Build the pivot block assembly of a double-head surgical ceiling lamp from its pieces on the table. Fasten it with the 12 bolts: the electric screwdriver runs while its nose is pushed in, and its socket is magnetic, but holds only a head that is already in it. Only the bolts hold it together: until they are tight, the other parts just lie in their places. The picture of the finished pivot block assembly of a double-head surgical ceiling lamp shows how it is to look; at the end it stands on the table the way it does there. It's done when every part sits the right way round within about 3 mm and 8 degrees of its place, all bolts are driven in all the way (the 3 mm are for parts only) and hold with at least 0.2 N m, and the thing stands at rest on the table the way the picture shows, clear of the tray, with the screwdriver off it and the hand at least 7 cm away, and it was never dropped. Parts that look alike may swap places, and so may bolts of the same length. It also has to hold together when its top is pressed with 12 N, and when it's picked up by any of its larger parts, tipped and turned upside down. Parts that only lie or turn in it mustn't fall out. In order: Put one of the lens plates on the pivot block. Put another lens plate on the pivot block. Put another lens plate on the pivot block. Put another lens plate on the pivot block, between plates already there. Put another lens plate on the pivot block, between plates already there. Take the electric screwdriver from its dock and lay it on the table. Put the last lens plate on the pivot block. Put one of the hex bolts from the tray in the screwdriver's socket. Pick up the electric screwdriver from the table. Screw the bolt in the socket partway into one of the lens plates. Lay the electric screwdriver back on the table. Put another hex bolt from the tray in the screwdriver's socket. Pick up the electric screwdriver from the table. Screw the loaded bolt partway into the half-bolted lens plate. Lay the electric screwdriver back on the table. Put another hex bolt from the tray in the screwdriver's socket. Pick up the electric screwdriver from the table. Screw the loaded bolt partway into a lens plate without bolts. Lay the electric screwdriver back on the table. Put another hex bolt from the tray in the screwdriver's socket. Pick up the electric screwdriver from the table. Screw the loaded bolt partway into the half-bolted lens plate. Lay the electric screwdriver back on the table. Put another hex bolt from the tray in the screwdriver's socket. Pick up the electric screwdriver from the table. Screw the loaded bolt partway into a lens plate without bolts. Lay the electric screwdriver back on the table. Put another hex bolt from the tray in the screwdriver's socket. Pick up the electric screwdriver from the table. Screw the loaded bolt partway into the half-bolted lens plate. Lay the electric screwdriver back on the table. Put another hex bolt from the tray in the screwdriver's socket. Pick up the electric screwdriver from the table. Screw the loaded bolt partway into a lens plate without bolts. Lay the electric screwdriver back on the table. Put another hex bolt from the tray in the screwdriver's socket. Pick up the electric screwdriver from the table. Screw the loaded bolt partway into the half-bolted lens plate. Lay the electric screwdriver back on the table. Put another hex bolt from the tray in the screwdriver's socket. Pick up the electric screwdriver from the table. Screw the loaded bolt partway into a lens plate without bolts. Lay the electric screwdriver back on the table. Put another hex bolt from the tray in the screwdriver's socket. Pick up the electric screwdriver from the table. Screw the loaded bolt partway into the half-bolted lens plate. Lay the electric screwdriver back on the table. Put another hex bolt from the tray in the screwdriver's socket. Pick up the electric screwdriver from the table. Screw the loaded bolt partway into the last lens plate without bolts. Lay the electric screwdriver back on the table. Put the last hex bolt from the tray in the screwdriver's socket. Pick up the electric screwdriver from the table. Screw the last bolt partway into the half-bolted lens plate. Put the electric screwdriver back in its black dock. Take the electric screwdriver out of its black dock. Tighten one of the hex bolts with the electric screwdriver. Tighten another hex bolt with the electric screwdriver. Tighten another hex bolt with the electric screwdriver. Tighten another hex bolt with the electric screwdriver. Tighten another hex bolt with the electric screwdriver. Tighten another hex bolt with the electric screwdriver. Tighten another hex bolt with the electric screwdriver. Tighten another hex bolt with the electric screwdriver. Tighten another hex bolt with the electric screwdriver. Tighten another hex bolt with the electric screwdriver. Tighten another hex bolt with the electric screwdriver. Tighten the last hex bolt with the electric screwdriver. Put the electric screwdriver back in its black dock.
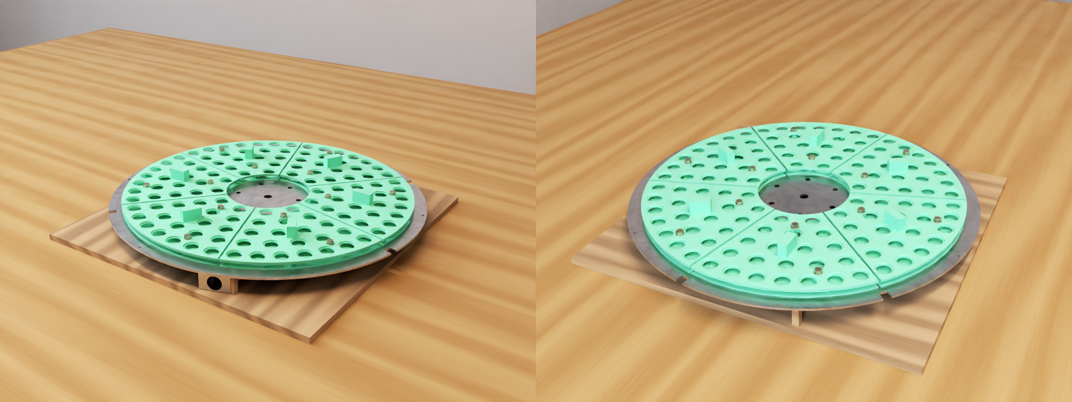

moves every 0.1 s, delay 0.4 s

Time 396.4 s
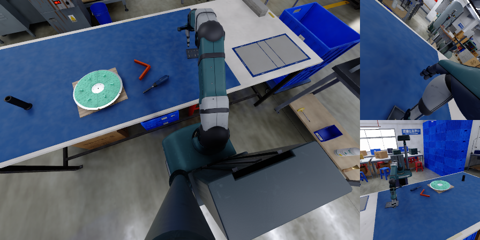C569 R515651469499600505495495600096t515488623i521606624m504607625e526571354

R500517500t500507500i500494500m500495500
R500513501t500507500i500495500m500495500
R500511500t500507500i500495500m500495500
R501508500t500506500i500494500m500495500
